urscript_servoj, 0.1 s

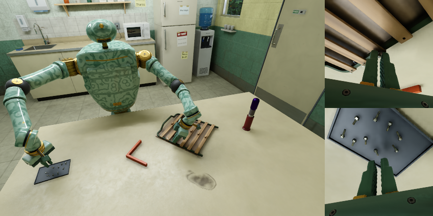R joints 105 40 -125 69 -98 84 -55, 558 -359 40, -16 -6 -99, 80 -59 -9, 9. L joints 67 37 -47 56 120 -115 -61, 578 309 36, -13 -40 -91, 95 -32 0, 6. Torso joints 258. Base. Camera 1193 99 692, -81 19 -55, 25 97 -3
servoj([1.8331, 0.6961, -2.1798, 1.2003, -1.7087, 1.4678, -0.9513]) # right
rq_move(235) # right
servoj([1.1609, 0.6458, -0.8281, 0.9796, 2.0894, -2.0050, -1.0572]) # left
rq_move(241) # left
set_torso([0.258])
set_base([0.000, 0.000, 0.0000])

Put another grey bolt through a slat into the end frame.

rq_move(233) # right
servoj([1.1626, 0.6431, -0.8278, 0.9722, 2.0871, -2.0051, -1.0624]) # left
rq_move(242) # left
set_base([0.000, 0.000, 0.0001])
